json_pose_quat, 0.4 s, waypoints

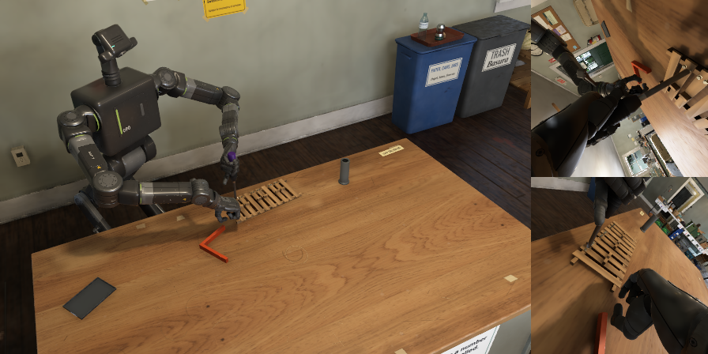R 548 -8 802, 0 0 -100, 37 93 0, 3, tips 18 34 106, 18 60 108, 6 43 75, -10 40 66, -21 39 59. L 519 118 927, 95 -16 -28, 19 98 7, 0, tips 64 -96 79, 21 -29 73, 5 -27 62, -11 -25 57, -29 -45 74. Base. Camera 1502 -984 2001, -50 63 -59, 81 59 -5
{"right": {"position": [0.548, -0.008, 0.802], "rotation": [0.001, 0.188, 0.982, 0.000], "gripper": 0.003, "thumb": [0.018, 0.034, 0.106], "index": [0.018, 0.060, 0.108], "middle": [0.006, 0.043, 0.075], "ring": [-0.010, 0.040, 0.066], "little": [-0.021, 0.039, 0.059]}, "left": {"position": [0.519, 0.118, 0.927], "rotation": [0.601, 0.096, 0.793, -0.028], "gripper": 0.000, "thumb": [0.064, -0.096, 0.079], "index": [0.021, -0.029, 0.073], "middle": [0.005, -0.027, 0.062], "ring": [-0.011, -0.025, 0.057], "little": [-0.029, -0.045, 0.074]}, "base": [0.000, 0.000, 0.000]}

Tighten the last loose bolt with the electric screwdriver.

{"right": {"position": [0.547, -0.008, 0.802], "index": [0.018, 0.061, 0.108], "ring": [-0.010, 0.040, 0.065]}, "left": {"position": [0.524, 0.119, 0.908], "rotation": [0.600, 0.095, 0.794, -0.028], "thumb": [0.064, -0.096, 0.080], "index": [0.022, -0.029, 0.069], "middle": [0.005, -0.028, 0.061], "ring": [-0.011, -0.026, 0.054]}}
